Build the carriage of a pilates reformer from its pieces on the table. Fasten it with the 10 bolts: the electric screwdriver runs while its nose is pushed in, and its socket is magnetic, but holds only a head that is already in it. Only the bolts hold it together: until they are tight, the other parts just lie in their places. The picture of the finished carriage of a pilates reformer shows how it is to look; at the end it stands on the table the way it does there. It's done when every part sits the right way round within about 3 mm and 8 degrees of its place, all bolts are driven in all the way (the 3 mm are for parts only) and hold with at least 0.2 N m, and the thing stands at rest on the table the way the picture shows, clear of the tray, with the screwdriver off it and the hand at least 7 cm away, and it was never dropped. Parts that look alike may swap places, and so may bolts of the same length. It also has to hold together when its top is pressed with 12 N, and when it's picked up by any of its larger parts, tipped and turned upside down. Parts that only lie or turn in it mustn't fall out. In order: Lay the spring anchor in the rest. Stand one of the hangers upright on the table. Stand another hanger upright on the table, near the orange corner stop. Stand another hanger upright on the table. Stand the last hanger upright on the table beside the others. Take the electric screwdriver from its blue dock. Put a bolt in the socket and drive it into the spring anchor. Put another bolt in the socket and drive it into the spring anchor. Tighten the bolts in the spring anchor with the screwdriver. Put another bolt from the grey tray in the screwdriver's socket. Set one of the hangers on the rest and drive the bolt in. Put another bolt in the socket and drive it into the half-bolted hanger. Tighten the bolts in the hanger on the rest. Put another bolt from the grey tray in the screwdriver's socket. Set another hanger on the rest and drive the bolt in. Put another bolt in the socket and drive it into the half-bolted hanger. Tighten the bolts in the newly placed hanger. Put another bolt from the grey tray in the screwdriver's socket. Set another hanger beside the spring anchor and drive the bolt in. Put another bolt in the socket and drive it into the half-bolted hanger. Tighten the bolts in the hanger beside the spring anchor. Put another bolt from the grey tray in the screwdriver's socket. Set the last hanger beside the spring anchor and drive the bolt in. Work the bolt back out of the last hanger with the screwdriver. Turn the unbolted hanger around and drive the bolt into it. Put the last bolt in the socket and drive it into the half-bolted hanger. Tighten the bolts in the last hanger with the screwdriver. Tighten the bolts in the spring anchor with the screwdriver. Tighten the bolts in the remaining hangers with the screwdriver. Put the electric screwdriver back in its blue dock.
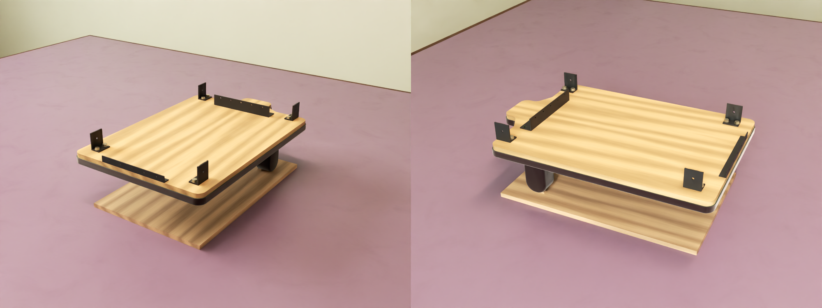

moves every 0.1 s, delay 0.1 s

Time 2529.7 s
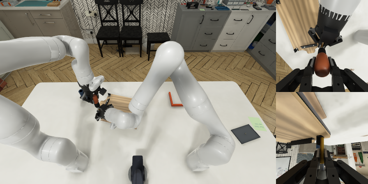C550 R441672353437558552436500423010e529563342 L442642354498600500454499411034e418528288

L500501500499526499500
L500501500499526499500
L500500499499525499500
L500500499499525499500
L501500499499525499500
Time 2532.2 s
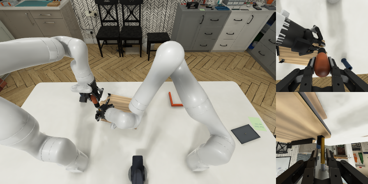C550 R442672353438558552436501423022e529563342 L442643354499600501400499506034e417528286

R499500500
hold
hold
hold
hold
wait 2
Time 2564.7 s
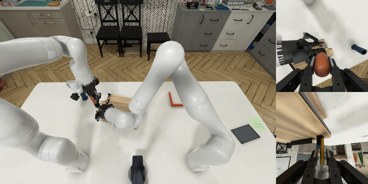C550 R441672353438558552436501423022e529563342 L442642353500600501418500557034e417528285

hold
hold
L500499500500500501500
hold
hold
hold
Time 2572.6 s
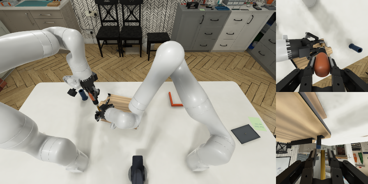C550 R441672353438558552436501423030e529563342 L442634353499600501418499557034e417528282

hold
hold
hold
hold
hold
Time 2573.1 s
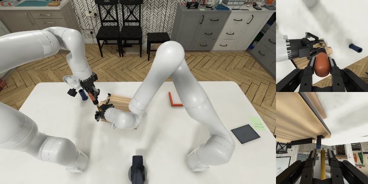C550 R441672353438558552436501423030e529563342 L442634353499600501418499557034e417528282

hold
hold
hold
hold
hold
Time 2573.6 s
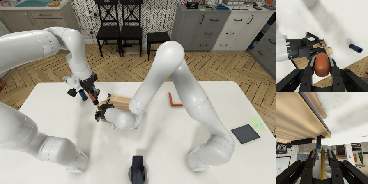C550 R441672353438558552436501423030e529563342 L442634353499600501418499557034e417528282

hold
hold
hold
hold
L501499500500508500500
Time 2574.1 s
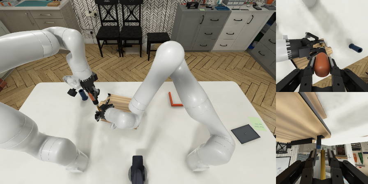C550 R441672353438558552436501423030e529563342 L442634353499600501418499557034e417528282

L501499501500517500500
L500499501500522500500
L500499500500523500500
L500499500500523500500
L500499500500523500500
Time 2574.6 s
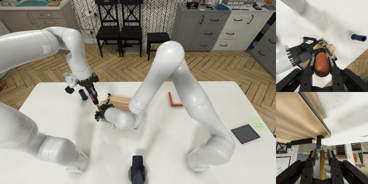C550 R441672353438558552436501423030e529563342 L442634353500600501441499581034e417528282

L500499500500523500500
L500499500500523500500
L500499500501523500500
L500499500501523500500
L500499500500523500500
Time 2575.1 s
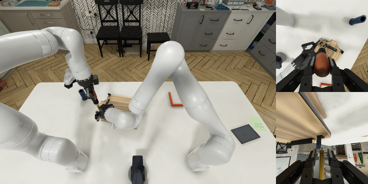C550 R441672353438558552436501423030e529563342 L441634353501600501481499598034e417528282

L499499500500523500500
L499499500500523500500
L500499500500523500500
L500499500500523500500
L500499500500523500500
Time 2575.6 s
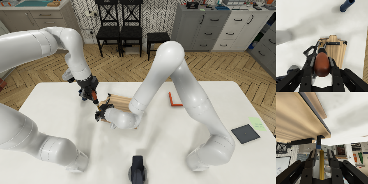C550 R441672353438558552436501423030e529563342 L441634353501600501524499597034e417528281

L500499500500523500500
L500499500500523500500
L500500500500515500500
L500500500500506500500
hold
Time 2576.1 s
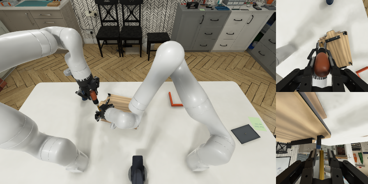C550 R441672353438558552436501423030e529563342 L440634353502600500556499583034e417528282

hold
hold
hold
hold
hold
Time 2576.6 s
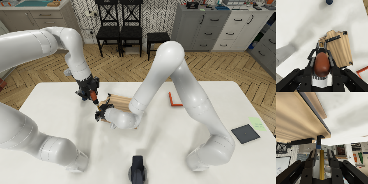C550 R441672353438558552436501423030e529563342 L440634353501600500556499583034e417528282

hold
hold
hold
hold
hold
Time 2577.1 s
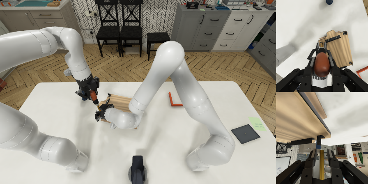C550 R441672353438558552436501423030e529563342 L440634353501600500556499583034e417528282

hold
hold
hold
hold
hold
hold
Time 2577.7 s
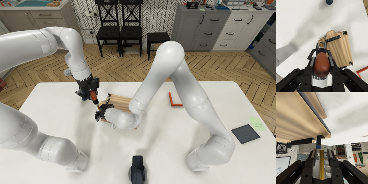C550 R441672353438558552436501423030e529563342 L440634353501600500556499583034e417528282

hold
hold
hold
hold
L500499500500507500500
L500499500500517500500
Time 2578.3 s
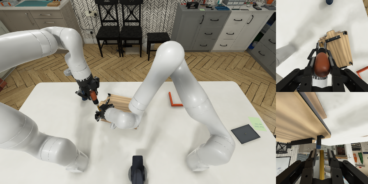C550 R441672353438558552436501423030e529563342 L440634353501600500557499582034e417528282

L500499500500522500500
L500499500500523500500
L500499500500523500500
L500499500500523500500
L500499500500523500500
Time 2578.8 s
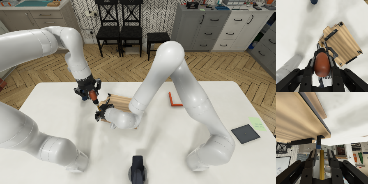C550 R441672353438558552436501423030e529563342 L440634353501600500585499553034e417528283

L500499500500523500500
L500499500500523500500
L500499500500523500500
L500499500500523500500
L499499500500523500500
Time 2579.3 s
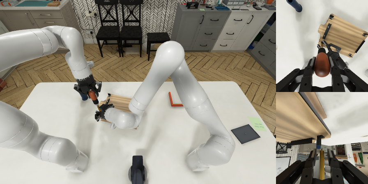C550 R441672353438558552436501423030e529563342 L440634353501600499599499512034e417528283

L499499500500523500500
L500500500500523500500
L501500500500523500500
L500499500500523499500
L500499500500523499500
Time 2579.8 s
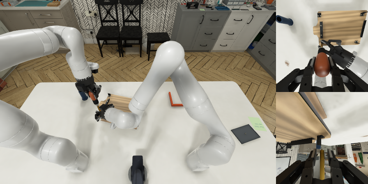C550 R441672353438558552436501423030e529563342 L440634354501600499595499469034e417528284

L500499501500523500500
L501499501500516500500
L501499500500507500500
hold
hold
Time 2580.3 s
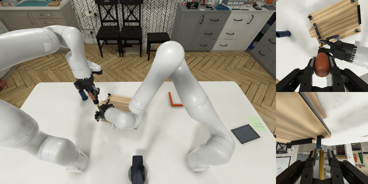C550 R441672353438558552436501423030e529563342 L441634354501600498583498444034e417528284

hold
hold
hold
hold
hold
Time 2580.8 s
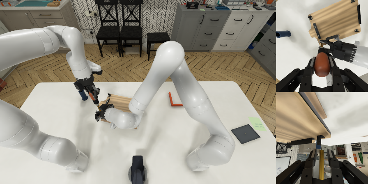C550 R441672353438558552436501423030e529563342 L441634354501600499583499444034e417528284

hold
hold
hold
hold
hold
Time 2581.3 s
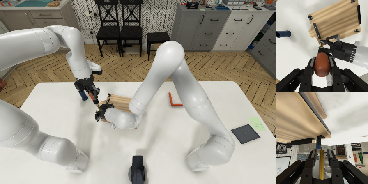C550 R441672353438558552436501423030e529563342 L441634354501600499583499444034e417528284

hold
hold
hold
hold
hold
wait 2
